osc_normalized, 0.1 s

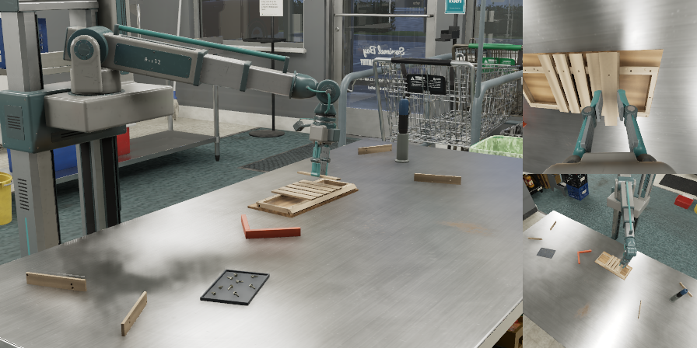R 609 321 63, -1 -16 -99, 6 98 -16, 23. Base. Camera 1687 -1411 578, -58 78 -25, 81 59 -1

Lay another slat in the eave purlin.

[0.003, 0.026, -0.016, 0.000, 0.000, 0.000, 0.59, 0.000, 0.000, 0.000]
